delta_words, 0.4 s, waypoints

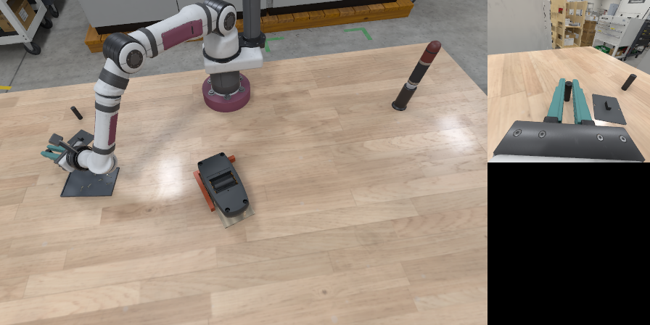R -602 641 486, -90 26 36, 37 0 93, 14. Camera 697, -3 83 56, 100 3 0

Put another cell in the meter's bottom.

R right 37 up 39 near 5 tipnear 7 cw 8 close 14
